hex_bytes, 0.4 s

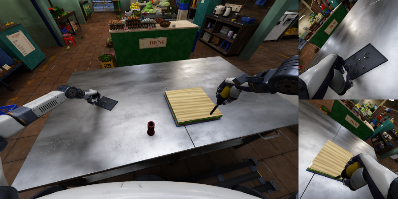R 329 329 303, 0 100 0, 0 0 100, 27, tips 15 24 124, 24 66 125, 5 67 125, -10 43 56, -22 42 51. L -396 569 490, 0 100 1, -35 1 -94, 2, tips 17 -34 106, 19 -59 108, 6 -43 74, -10 -40 65, -22 -39 59. Base. Head 0 48. Camera 598, 0 74 67, 100 0 0

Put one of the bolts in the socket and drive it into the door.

7E87F77FB800800800DF28008008008008008008008008008008008008008008007FC8008087F9807808F8B800800800800800800800800800800800800800800800800800800800800
